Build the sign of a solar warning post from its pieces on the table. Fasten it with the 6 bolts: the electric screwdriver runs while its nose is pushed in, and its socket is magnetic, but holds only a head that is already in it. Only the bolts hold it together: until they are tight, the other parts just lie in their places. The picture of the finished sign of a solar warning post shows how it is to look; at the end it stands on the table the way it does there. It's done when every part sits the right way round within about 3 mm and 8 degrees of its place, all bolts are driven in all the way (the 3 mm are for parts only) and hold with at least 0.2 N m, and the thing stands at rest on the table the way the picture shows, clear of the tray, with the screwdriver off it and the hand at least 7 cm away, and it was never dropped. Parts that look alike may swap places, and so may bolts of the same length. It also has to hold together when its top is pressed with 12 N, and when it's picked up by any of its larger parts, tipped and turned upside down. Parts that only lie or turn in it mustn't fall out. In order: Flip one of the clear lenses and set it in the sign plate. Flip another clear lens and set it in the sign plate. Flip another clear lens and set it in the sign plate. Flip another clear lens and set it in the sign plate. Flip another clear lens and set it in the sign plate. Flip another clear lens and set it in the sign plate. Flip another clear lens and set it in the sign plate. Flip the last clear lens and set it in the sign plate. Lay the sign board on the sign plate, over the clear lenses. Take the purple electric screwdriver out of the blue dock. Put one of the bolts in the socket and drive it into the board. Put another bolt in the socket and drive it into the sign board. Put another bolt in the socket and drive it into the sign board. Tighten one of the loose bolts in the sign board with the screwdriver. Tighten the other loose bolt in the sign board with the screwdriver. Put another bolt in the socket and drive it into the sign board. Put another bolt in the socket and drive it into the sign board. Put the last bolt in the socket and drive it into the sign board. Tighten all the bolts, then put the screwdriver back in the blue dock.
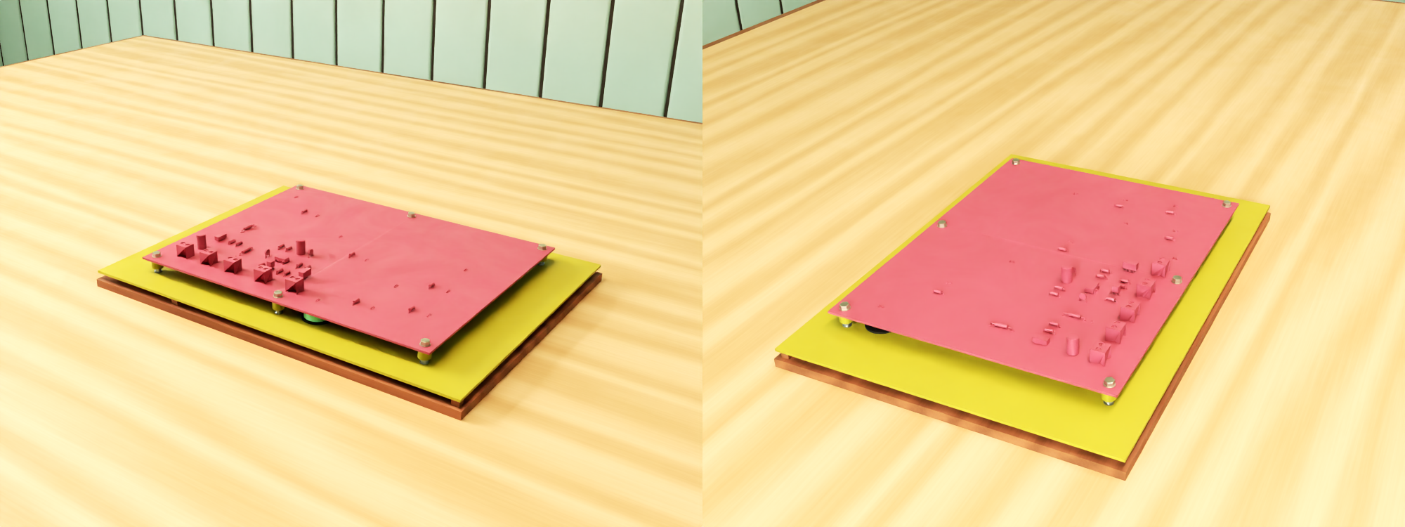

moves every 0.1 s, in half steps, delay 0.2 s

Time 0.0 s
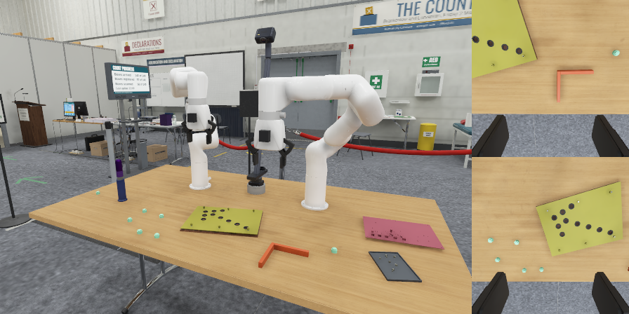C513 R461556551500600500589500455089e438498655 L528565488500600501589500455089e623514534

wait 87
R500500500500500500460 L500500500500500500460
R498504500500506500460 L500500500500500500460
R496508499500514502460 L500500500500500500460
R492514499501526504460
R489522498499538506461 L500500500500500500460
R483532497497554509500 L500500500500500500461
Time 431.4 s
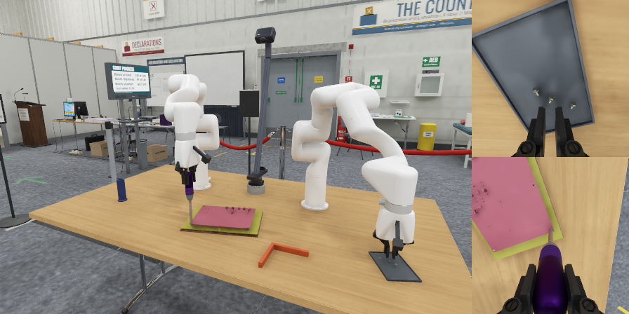C513 R453586516502600500448501414031e446501620 L624631457503599510408499539011e593508533

hold
hold
hold
hold
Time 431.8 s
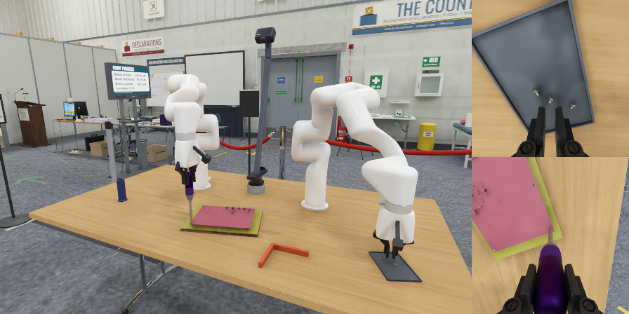C513 R453586516502600500448501414031e446501620 L624631457503599510408499539011e593508533

hold
hold
R500506500
R500510500
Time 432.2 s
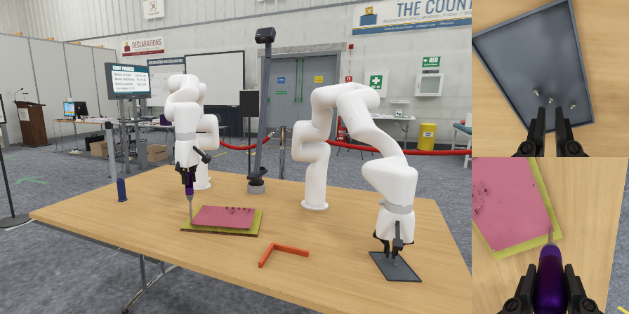C513 R453586516502600500448501414031e446501620 L624631457503599510408499539011e593508533

R500514500
R500514502
hold
R500512502
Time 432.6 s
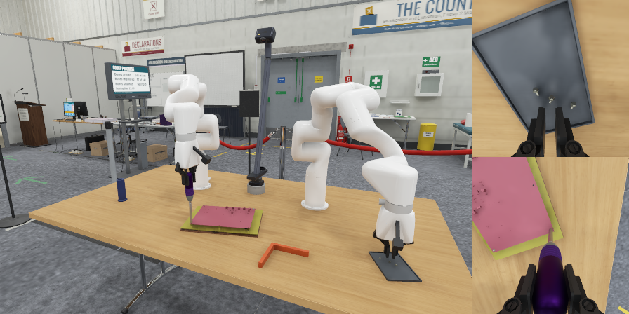C513 R453587516502600500448501414031e446502620 L624631457503599510408499539011e593508533

hold
hold
hold
hold
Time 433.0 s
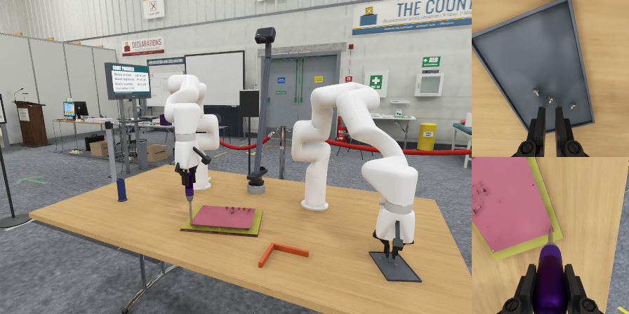C513 R453587516502600500449501414031e446502620 L624631457503599510408499539011e593508533

hold
hold
hold
hold
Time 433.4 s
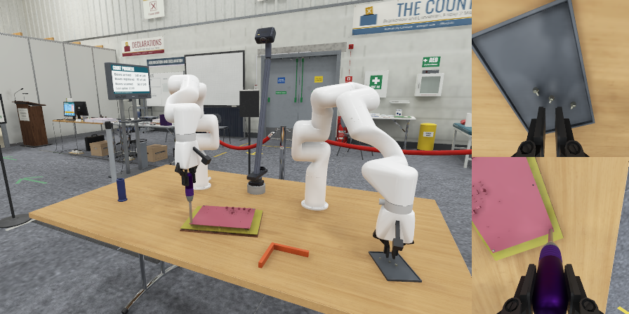C513 R453587516502600500449501414031e446502620 L624631457503599510408499539011e593508533

hold
hold
hold
hold
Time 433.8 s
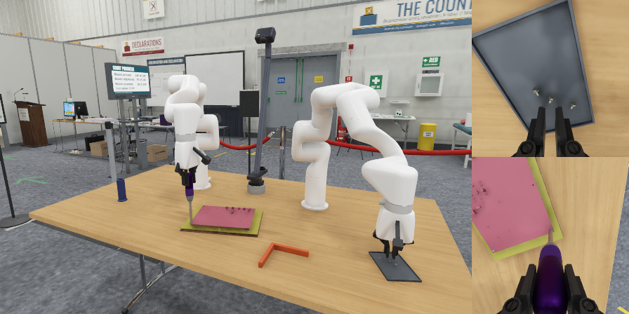C513 R453587516502600500449501414031e446502620 L624631457503599510408499539011e593508533

hold
hold
hold
R500510502
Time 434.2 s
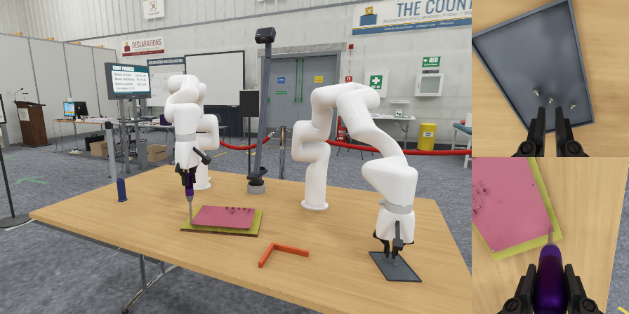C513 R453587516502600500449501414031e446502620 L624631457503599510408499539011e593508533

hold
hold
hold
hold
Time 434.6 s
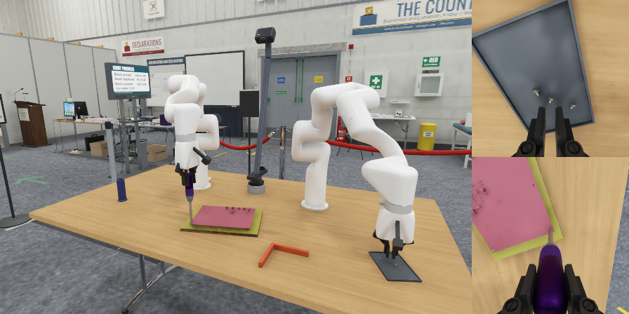C513 R454587516502600500449501414031e446502620 L624631457503599510408499539011e593508533

hold
hold
Re489502498
hold
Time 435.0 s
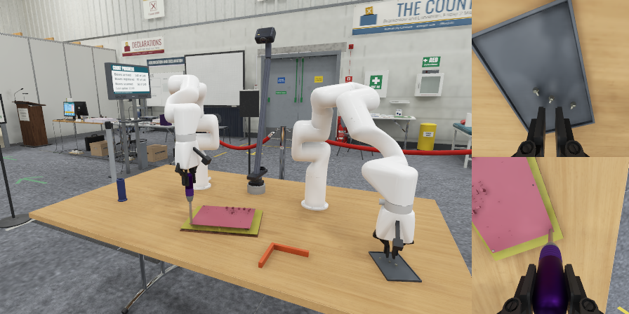C513 R454587516502600500449501414031e446502620 L624631457503599510408499539011e593508533

hold
hold
hold
hold
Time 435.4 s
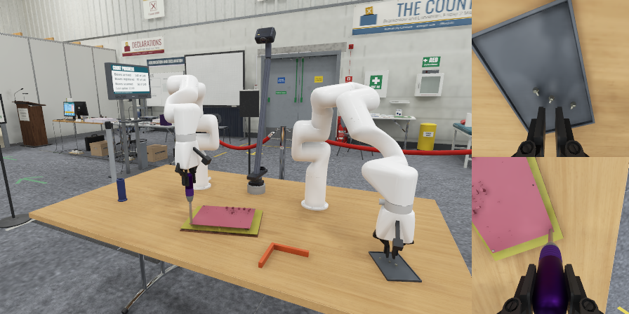C513 R454587516502600500449501414031e445502620 L624631457503599510408499539011e593508533

R500506500
R500500500
R500494502
R500488502
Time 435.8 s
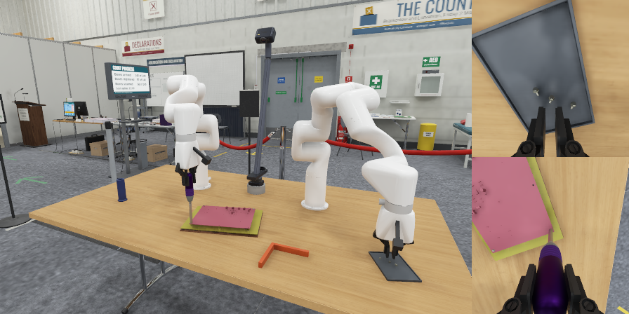C513 R454587516502600500449501414031e445502620 L624631457503599510408499539011e593508533

R501478504
R509464505
R520454509
R535454516
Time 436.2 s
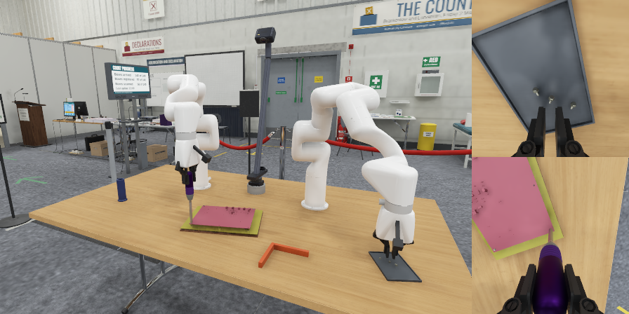C513 R454583516502600500448501414031e445501622 L624631457503599510408499539011e593508533

R551446524
R568444531
R578454537
R589464545
